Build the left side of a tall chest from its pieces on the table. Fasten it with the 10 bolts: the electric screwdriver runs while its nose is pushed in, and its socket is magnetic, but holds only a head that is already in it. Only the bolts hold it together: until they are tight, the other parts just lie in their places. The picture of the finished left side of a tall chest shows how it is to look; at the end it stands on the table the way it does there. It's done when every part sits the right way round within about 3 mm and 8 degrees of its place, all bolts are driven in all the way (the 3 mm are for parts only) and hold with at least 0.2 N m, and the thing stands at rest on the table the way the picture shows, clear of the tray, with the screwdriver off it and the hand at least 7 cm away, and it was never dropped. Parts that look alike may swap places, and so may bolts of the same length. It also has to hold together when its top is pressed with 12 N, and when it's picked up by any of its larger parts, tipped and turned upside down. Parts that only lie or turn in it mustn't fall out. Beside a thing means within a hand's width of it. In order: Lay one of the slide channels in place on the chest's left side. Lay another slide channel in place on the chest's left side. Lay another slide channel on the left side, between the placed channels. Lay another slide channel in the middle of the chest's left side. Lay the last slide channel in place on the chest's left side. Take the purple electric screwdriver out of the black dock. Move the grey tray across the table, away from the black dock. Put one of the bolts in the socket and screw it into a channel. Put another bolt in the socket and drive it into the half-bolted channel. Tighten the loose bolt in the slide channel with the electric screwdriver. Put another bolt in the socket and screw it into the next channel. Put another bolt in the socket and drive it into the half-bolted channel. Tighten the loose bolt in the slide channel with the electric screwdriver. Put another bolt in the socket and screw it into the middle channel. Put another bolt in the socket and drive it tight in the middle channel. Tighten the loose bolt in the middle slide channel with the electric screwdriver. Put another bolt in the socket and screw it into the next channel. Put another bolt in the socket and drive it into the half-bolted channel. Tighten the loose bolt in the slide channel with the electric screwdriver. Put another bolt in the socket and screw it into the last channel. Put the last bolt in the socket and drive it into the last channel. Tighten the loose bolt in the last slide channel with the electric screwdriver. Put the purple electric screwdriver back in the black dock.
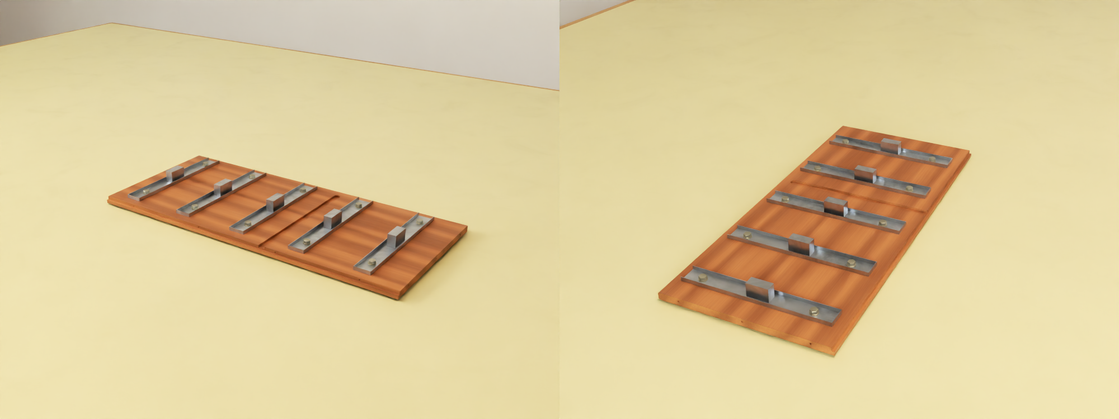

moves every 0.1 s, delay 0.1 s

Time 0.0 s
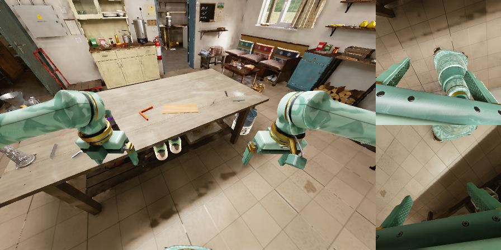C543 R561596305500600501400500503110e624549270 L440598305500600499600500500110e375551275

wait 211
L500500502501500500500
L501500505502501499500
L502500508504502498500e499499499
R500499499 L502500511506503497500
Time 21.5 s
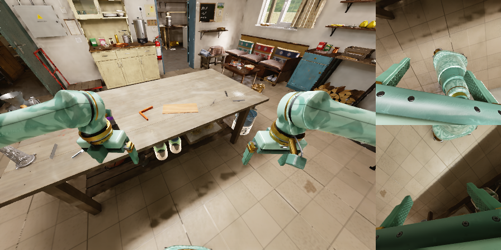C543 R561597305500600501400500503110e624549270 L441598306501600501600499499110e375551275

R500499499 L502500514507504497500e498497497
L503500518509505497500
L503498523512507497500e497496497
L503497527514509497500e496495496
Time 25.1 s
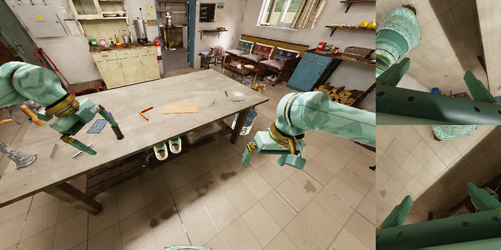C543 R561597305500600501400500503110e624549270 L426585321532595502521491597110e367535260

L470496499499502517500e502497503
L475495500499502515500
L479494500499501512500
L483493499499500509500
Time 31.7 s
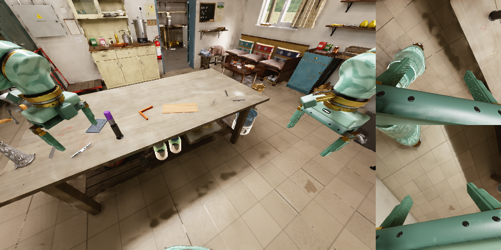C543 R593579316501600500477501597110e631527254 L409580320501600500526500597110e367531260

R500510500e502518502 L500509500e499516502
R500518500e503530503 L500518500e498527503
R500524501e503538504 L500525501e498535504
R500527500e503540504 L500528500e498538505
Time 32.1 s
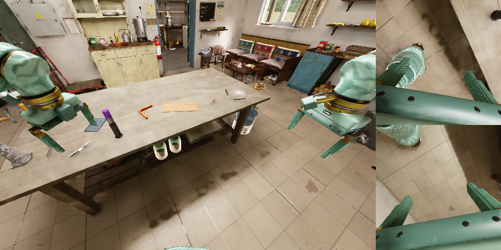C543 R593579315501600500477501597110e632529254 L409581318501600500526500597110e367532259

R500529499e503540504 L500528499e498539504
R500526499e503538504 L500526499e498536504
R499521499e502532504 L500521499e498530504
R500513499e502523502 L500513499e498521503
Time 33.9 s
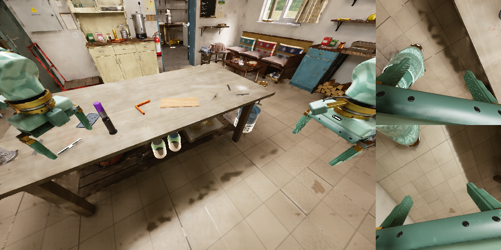C543 R593578309501600500477500597110e633537250 L409579312501600500526500597110e365538256

B508496504
B509495505
B511494505
B512494506
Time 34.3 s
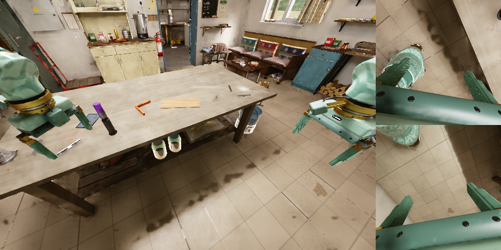C543 R593579309501600500477501597110e634537250 L409580312501600500526500597110e365538256

B513493507
B515492507
B516492508
B517491508
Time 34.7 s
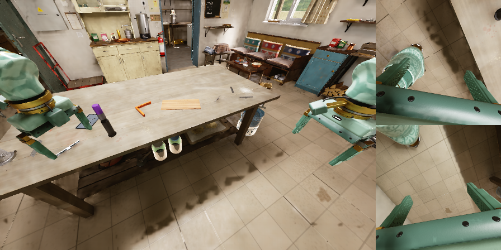C543 R593578309501600500477500597110e634537250 L409580312501600500526500597110e365538256

B518490509
B520490510
B521489510
B522489510
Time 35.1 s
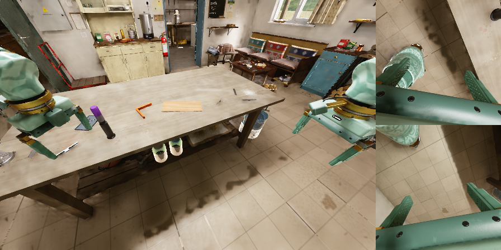C543 R593579309501600500477500597110e633537250 L408579312501600500526500597110e365538256

B523488511
B523488512
B524487513
B526487513
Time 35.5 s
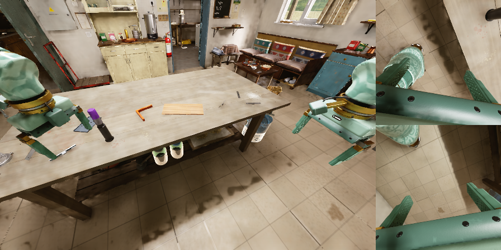C543 R593579309501600500477501597110e633537250 L408580312501600500526500597110e365538256

B527486513
B527486513
B528486513
B528485514
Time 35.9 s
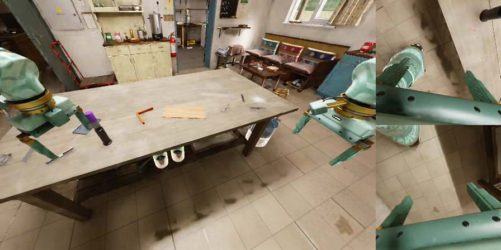C544 R593579309501600500477501597110e633537250 L408580312501600500526500597110e365538256

B529485515
B530485515
B530484514
B531484515
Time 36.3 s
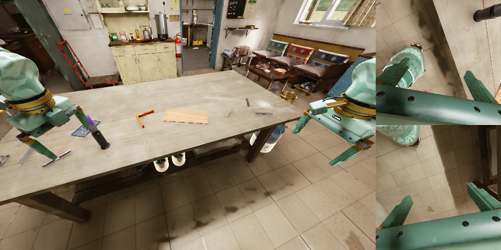C543 R593579309501600500477501597110e633537250 L408579312501600500526500597110e365538256

B531484515
B531484515
B532484516
B532483516
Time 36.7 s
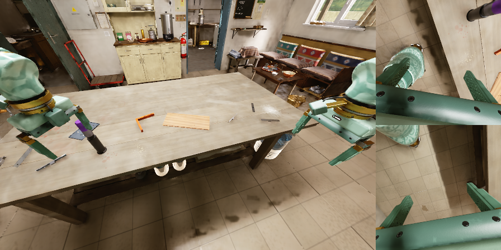C543 R593579309501600500477501597110e633537250 L408580312501600500526500597110e365538256

B532483516
B532484516
B532484516
B532483515
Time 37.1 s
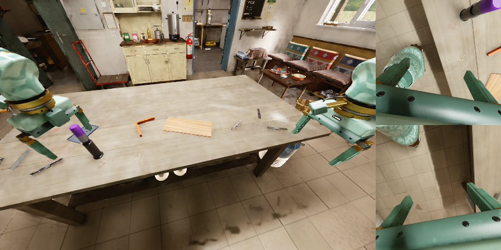C543 R593579309501600500477501597110e633537250 L408579312501600500526500597110e365538256

B532483515
B532484515
B531484516
B531484516
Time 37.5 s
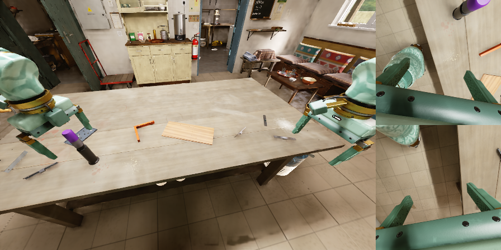C543 R593579309501600500477501597110e633537250 L408579312500600500526500597110e365538256

B531484515
B530484514
B530485515
B529485515
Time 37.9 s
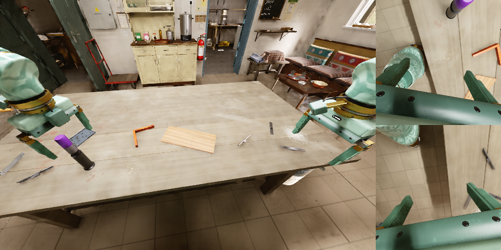C544 R593579309501600500477501597110e633537250 L408580312501600500526500597110e365538256

B528485514
B528486513
B527486513
B526486513
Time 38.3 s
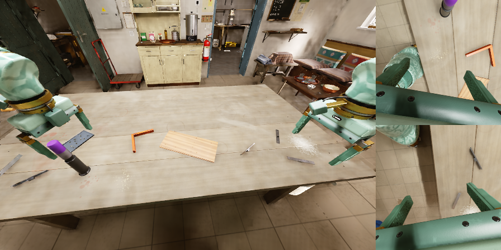C543 R593579309501600500477501597110e633537250 L408579312501600500526500597110e365538256

B526487513
B525488512
B523488511
B522488511
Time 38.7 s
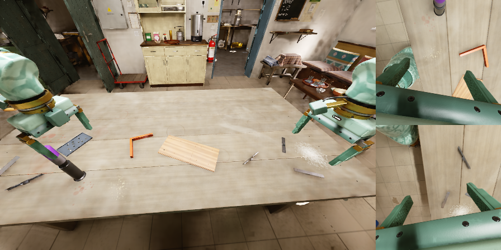C543 R593579309501600500477501597110e633537250 L408580312501600500526500597110e365538256

B522488511
B521489510
B519490509
B518491509
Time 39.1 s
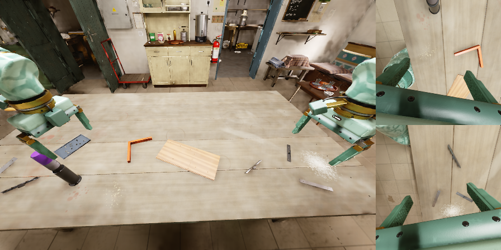C544 R593579309501600500477501597110e633537250 L408580312501600500526500597110e365538256

B517491509
B516492508
B515492507
B513493506
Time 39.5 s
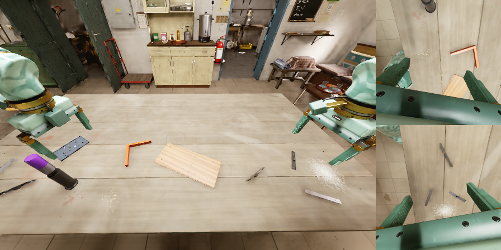C543 R593579309501600500477501597110e633537250 L408580312501600500526500597110e365538256

B512494506
B511495505
B509495505
B507496504
